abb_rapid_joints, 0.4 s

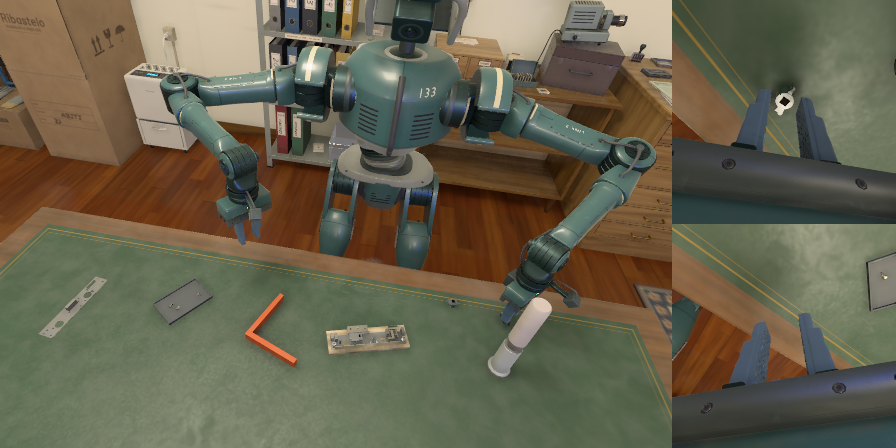R joints 82 72 -89 122 -95 86 0, 372 -300 131, 1 1 -100, 77 -64 0, 29. L joints 78 70 -102 109 -102 70 88, 391 343 33, 0 0 -100, 72 -69 0, 26. Torso joints 363. Base. Camera 999 -20 796, -73 -9 -68, -17 98 6
T_ROB_R: MoveAbsJ [81.8,72.1,-88.7,122.0,-95.4,85.7,-0.1], vmax, fine, tool0;
T_ROB_R: g_MoveTo 28.8;
T_ROB_L: MoveAbsJ [78.5,70.3,-102.4,109.2,-101.7,69.6,88.0], vmax, fine, tool0;
T_ROB_L: g_MoveTo 26.3;
Set_torso [363.2];
Set_base [0.0,0.0,0.0];

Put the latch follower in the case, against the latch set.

T_ROB_L: MoveAbsJ [77.7,69.8,-102.7,108.6,-102.3,68.7,88.1], vmax, fine, tool0;
